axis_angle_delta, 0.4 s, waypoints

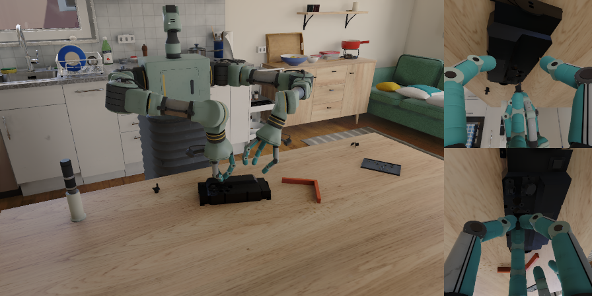R 527 1 102, -10 16 -98, -70 69 19, 3, tips 0 -10 146, 9 5 145, -7 4 145. L 518 136 114, 0 -45 -89, 87 44 -23, 65, tips 0 40 147, 35 -20 147, -35 -20 147. Base. Camera 1381 -378 625, -83 37 -41, 41 91 -1

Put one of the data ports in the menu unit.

right position: 0.0 -0.2 -2.0; rotation: -0.40 0.14 -0.90 2.3; gripper: 0.0; thumb: 0.1 0.8 -0.4; index: -0.9 -0.7 -0.6; middle: 0.6 -0.4 -0.4
left position: 0.0 -0.1 0.0; rotation: 0.10 0.19 0.98 0.2; gripper: 6.5; thumb: 0.0 0.0 0.0; index: 0.0 0.0 0.0; middle: 0.0 0.0 0.0
base: 0.0 0.0 0.0
